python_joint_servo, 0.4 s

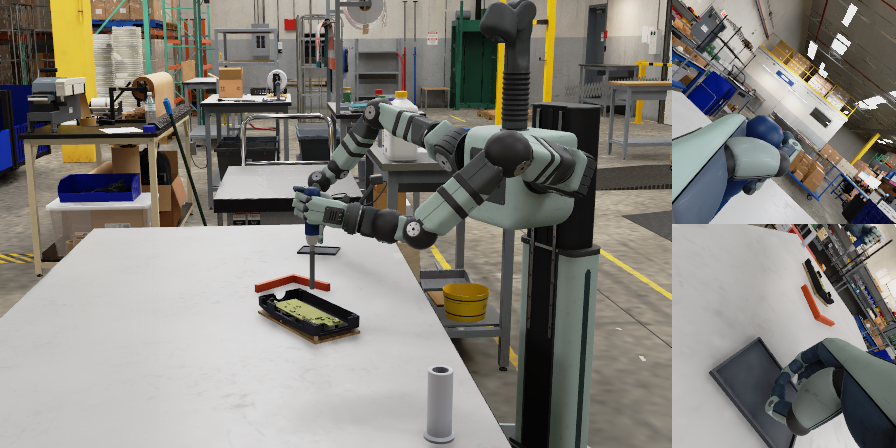R joints 145 63 -42 80 -41 -52 -99, 338 -517 21, 5 7 -100, 51 86 9, 0, tips 15 32 90, 16 42 92, 5 38 54, -9 36 48. L joints 111 27 27 86 -54 28 17, 666 74 291, 33 -93 16, -93 -35 -14, 0, tips 31 -55 85, 17 -29 64, 5 -27 62, -7 -24 58. Torso joints 643. Base. Camera 1300 1561 589, -43 -88 -22, -90 44 -1
right.servo_j([2.531, 1.099, -0.739, 1.394, -0.713, -0.910, -1.727])
right.gripper.move(0.000)
right.move_thumb(0.015, 0.032, 0.090)
right.move_index(0.016, 0.042, 0.092)
right.move_middle(0.005, 0.038, 0.054)
right.move_ring(-0.009, 0.036, 0.048)
left.servo_j([1.935, 0.468, 0.475, 1.497, -0.950, 0.495, 0.305])
left.gripper.move(0.000)
left.move_thumb(0.031, -0.055, 0.085)
left.move_index(0.017, -0.029, 0.064)
left.move_middle(0.005, -0.027, 0.062)
left.move_ring(-0.007, -0.024, 0.058)
torso.move(0.643)
base.move(0.000, 0.000, 0.000)

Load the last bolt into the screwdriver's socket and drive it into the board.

right.servo_j([2.539, 1.096, -0.745, 1.394, -0.716, -0.915, -1.723])
right.move_thumb(0.016, 0.041, 0.085)
right.move_index(0.018, 0.032, 0.085)
right.move_ring(-0.009, 0.036, 0.047)
left.servo_j([1.940, 0.469, 0.474, 1.500, -0.946, 0.495, 0.305])
left.move_thumb(0.028, -0.063, 0.079)
left.move_index(0.018, -0.036, 0.042)
left.move_middle(0.005, -0.037, 0.046)
left.move_ring(-0.009, -0.038, 0.045)
